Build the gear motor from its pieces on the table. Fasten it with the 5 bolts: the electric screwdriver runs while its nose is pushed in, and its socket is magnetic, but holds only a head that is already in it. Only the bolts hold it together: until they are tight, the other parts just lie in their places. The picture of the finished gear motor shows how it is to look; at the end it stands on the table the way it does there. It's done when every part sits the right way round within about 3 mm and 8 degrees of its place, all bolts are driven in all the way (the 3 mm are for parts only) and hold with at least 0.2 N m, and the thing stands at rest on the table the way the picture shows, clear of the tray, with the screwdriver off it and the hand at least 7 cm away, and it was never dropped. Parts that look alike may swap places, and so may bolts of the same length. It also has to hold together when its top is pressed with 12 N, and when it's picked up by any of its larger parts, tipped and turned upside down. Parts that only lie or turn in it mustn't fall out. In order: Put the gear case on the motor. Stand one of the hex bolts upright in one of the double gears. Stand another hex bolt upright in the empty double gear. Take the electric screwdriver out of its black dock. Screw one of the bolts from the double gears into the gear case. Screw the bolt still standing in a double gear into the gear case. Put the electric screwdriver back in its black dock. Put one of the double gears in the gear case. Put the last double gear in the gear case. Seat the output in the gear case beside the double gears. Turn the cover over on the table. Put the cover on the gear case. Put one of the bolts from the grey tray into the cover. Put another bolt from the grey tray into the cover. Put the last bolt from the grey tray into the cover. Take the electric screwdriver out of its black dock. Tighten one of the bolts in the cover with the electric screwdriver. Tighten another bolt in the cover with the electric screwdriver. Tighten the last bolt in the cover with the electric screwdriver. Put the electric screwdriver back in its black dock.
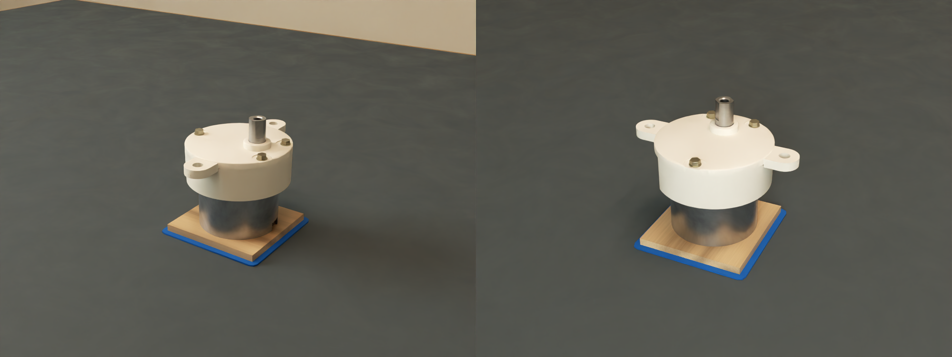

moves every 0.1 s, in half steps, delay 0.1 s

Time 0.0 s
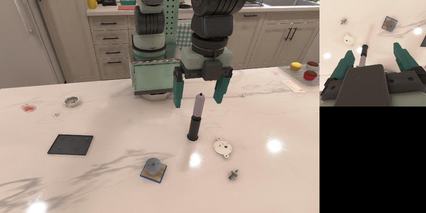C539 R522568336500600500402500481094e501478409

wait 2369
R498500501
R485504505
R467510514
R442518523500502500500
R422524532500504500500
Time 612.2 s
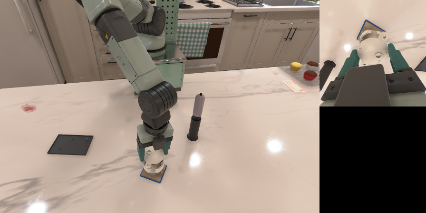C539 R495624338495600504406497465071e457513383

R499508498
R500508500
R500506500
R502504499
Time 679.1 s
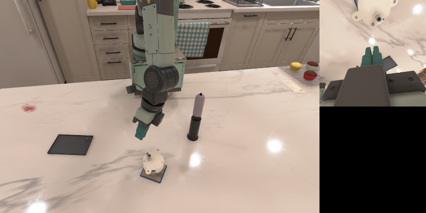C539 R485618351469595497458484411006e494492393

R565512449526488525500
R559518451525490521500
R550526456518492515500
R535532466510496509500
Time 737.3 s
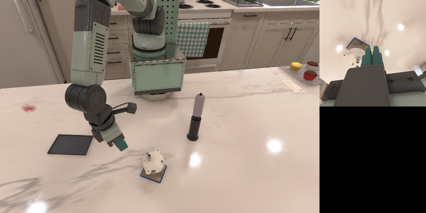C539 R471623344530595513451503587006e465503387

R545500477516518473500
R541500479516516473500
R539504479516514473500
R534512481512512479500
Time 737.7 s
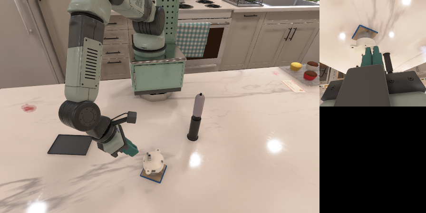C539 R480623339550585520463500593006e461512383

R530520483509508484500
R517526489505504492500
R508530497
R502520499
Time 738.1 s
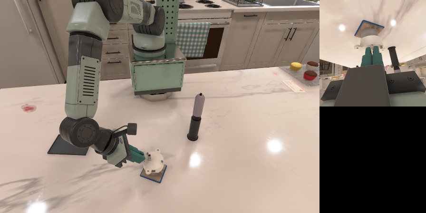C539 R485628336559578522468498595006e459522379

hold
hold
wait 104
R500502500
R500506500
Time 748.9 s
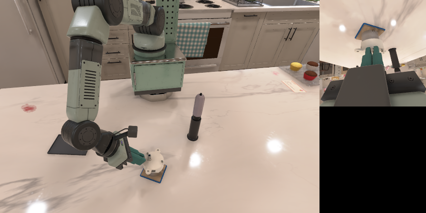C539 R485629336559578522468498595006e459524378

R500508500
R498506501
R498504501
R500504500
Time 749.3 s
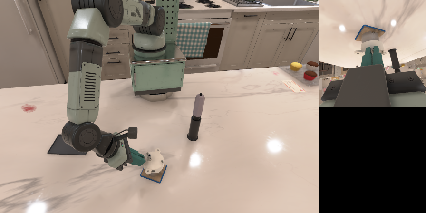C539 R485631336559578522468498595006e459524378

R500504500
R500504500
R500504500
hold
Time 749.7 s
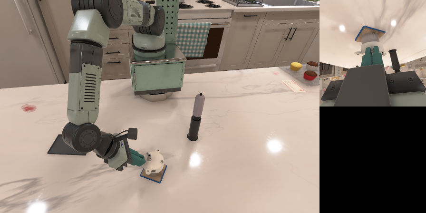C539 R485631336559578522468498595006e459525378

hold
hold
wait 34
R500502500
R500504500
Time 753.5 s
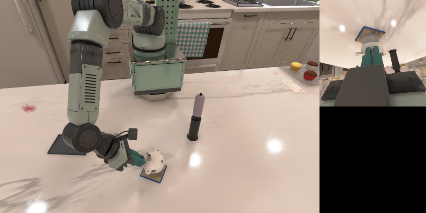C539 R485632336559578522468498595006e459525378

R500504500
R500502500500500500515
R500502500500500500507
hold
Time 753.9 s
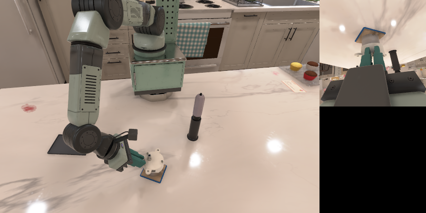C539 R485632336559578522468498595022e459526378

hold
hold
hold
hold
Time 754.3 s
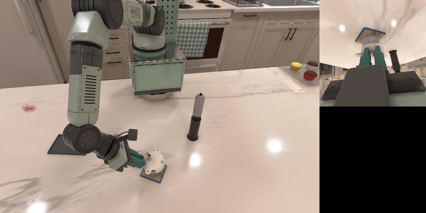C539 R485632336559578522468498595014e459526378

hold
hold
hold
hold
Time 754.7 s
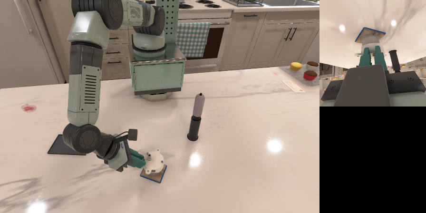C539 R485632336559578522468498595014e459526378

hold
hold
hold
hold
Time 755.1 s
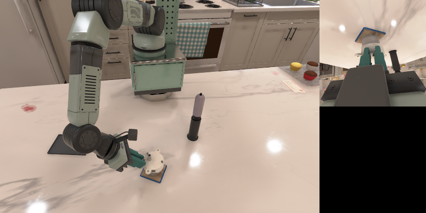C539 R485632336559578522468498595014e459526378

hold
hold
hold
hold
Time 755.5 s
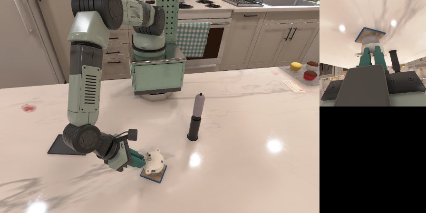C539 R485632336559578522468498595013e459526378

hold
hold
hold
hold
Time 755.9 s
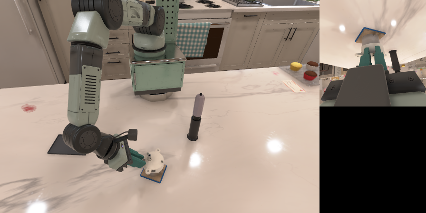C539 R485632336559578522468498595013e459526378

hold
hold
hold
hold
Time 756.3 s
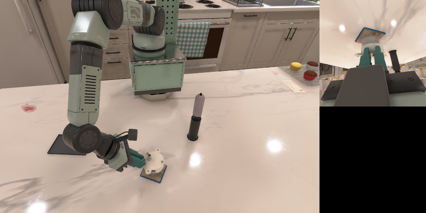C539 R485632336559578522468498595013e459526378

hold
hold
hold
hold
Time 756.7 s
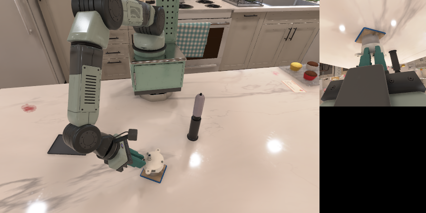C539 R485632336559578522468498595013e459526378

hold
hold
hold
hold
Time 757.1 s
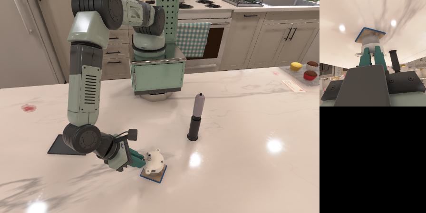C539 R485632336559578522468498595013e459526378

hold
hold
hold
hold
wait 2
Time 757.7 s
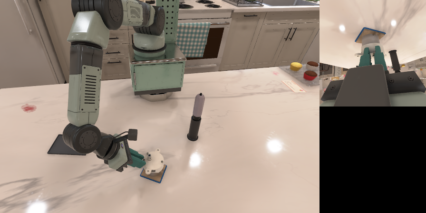C539 R485632336559578522468498595013e459526378

hold
hold
hold
hold
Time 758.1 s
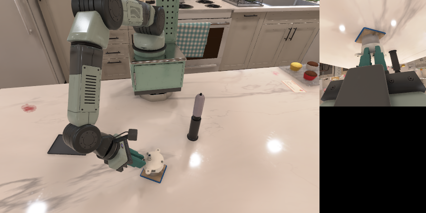C539 R485632336559578522468498595013e459526378

hold
hold
hold
hold
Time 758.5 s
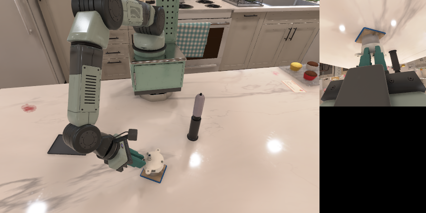C539 R485632336559578522468498595013e459526378

hold
hold
hold
hold
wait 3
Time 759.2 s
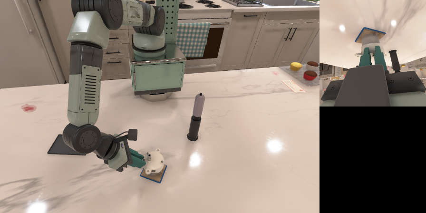C539 R485632336559578522468498595013e459526378

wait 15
R500488500
R500470500
R506446504497498503500
R515426512493494509540
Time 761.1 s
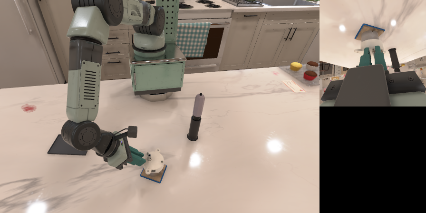C539 R485628336558578522468498595013e459524378

R530420525488488515540
R544426539483484519540
R554430551482480521532
R558436554483480523500
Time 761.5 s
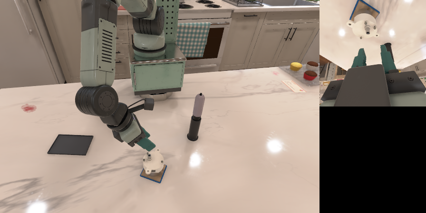C539 R494610344545588517457504590052e470498389

R565440555483480523500
R567446557485480523500
R569452556485478523500
R572454557485478523500
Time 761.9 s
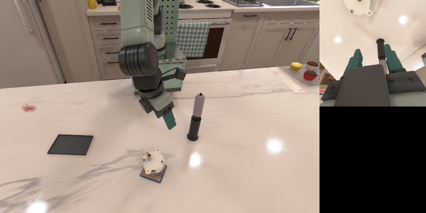C539 R509598357527596511443506582055e486481404

R572456559487478522500
R570458560487478522500
R570464560488478521500
R570470558490480520500
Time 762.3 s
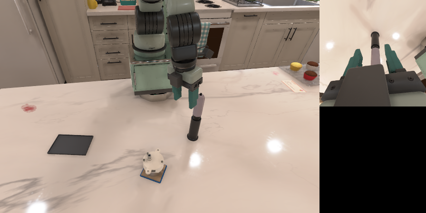C539 R522590368511599505431505572055e496473416

R561478550493484517500
R551484541495490510500
R535498528498494505500
R515516512
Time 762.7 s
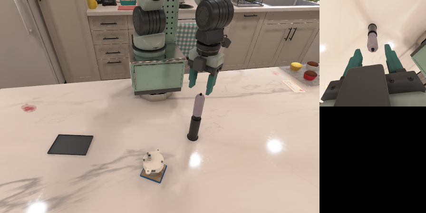C539 R534586378500600500423500564055e505469427

R503520503
hold
hold
hold
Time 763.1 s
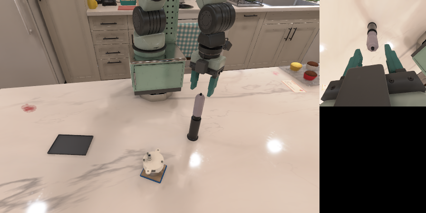C539 R535589379500600500423500564055e506470426

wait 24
R500502500
R500516500
R501534502
R503552501
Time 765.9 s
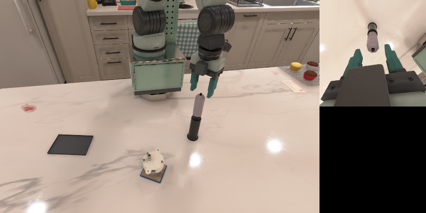C539 R535591379500600500423500564055e507471425

R502564499
R500558500
R498542501
R500530500
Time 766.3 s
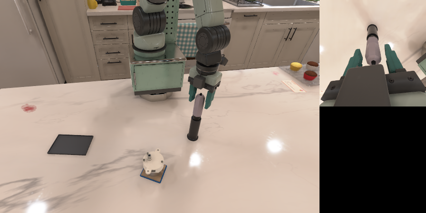C539 R536603379500600500423500564055e512476418

R500522500
R500514500
R500510500
hold
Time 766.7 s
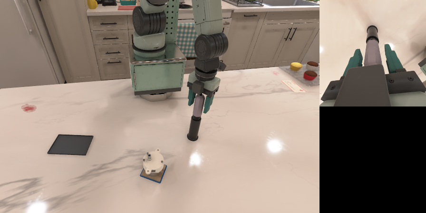C539 R535607379500600500423500564055e514478414

hold
R500500500500500500461
hold
hold
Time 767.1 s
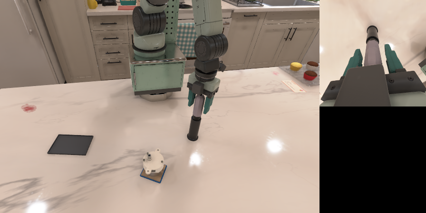C539 R535608379500600500423500564048e514479414

hold
hold
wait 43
R498486501
R498466501
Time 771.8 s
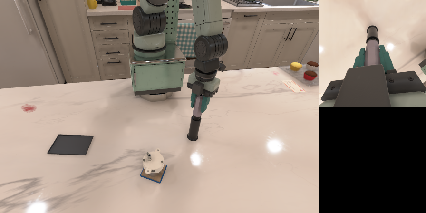C539 R536608379500600500423500564032e513478415

R499434498
R501410497e459460553
R500404500
R498408501
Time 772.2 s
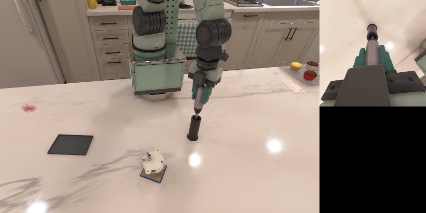C539 R535593379500600500423500564032e506471425

R496420495
R491438486
R475458466
R454470442
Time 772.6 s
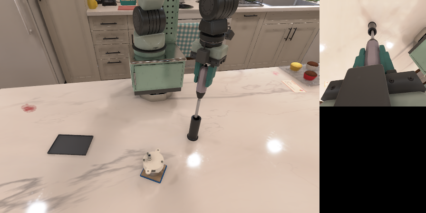C539 R534579377500600500423500564032e502467431

R441484425
R433494416498500501500
R432502412
R430508412
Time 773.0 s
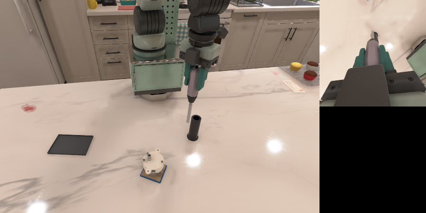C539 R523575363500600500423500564032e499469425

R433514416
R435522419
R442530427
R453538440
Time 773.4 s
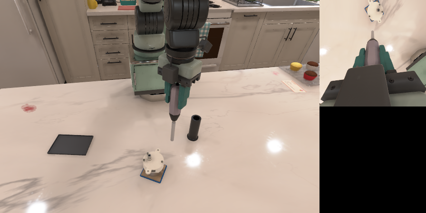C539 R508578344500600500423500564032e496476412

R469538462
R488534483
R498522494
hold
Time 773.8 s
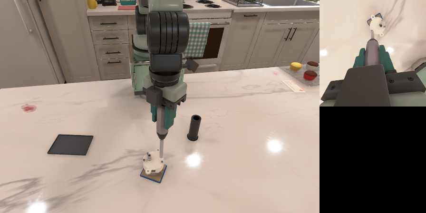C539 R501587335500600500423500564032e494482403

hold
hold
hold
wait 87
R503502501
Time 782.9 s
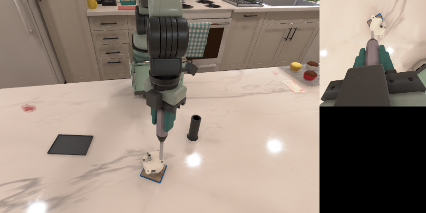C539 R501588335500600500423500564032e494482403

R505506502
R505508502
R504508501
R502508499
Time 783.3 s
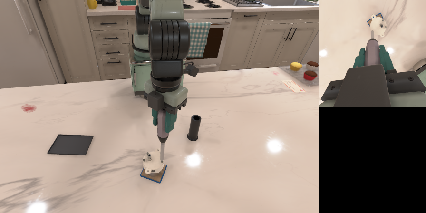C539 R502589336500600500423500564032e495483402

R500506500
R498504501
R500504500
R500504500
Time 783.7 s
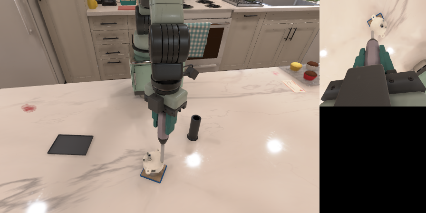C539 R502591336500600500423500564032e495484401

R501504502
R501504502
R500504500
R500504500
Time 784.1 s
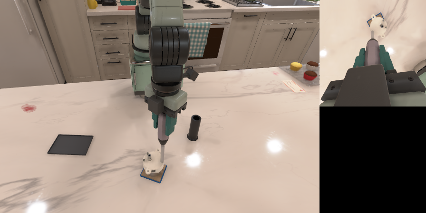C539 R502592336500600500423500564032e495484401

hold
R500504500
R500506500
R500506500
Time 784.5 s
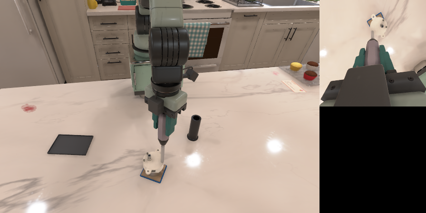C539 R502592336500600500423500564032e495484401

R500506500
hold
R500508500
hold
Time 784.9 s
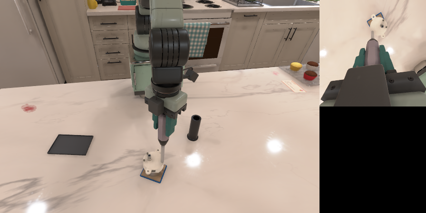C539 R502593336500600500423500564032e495484400

hold
R500506500
hold
hold
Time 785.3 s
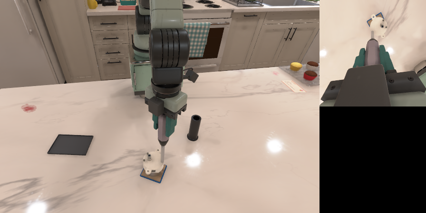C539 R502593336500600500423500564032e495484400

R500508500
hold
hold
hold
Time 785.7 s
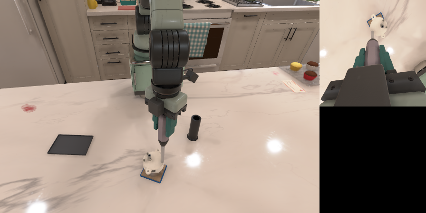C539 R502593336500600500423500564032e495484400

R500508500
hold
hold
hold
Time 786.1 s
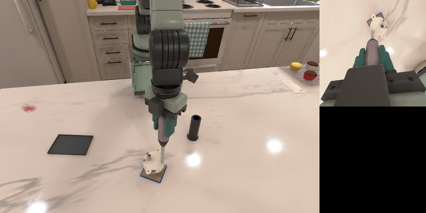C539 R502593336500600500423500564032e495485400

hold
hold
R500508500
hold
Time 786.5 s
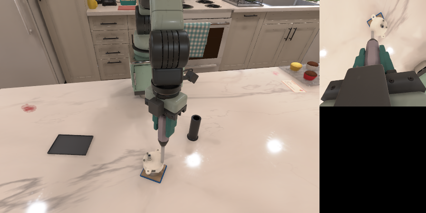C539 R502593336500600500423500564032e495485400

hold
hold
hold
hold
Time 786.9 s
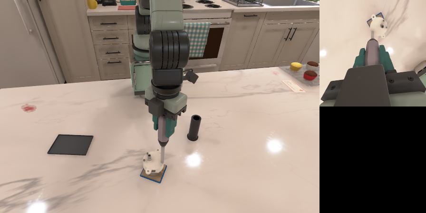C539 R502594336500600500423500564032e495485400

hold
R500508500
hold
hold
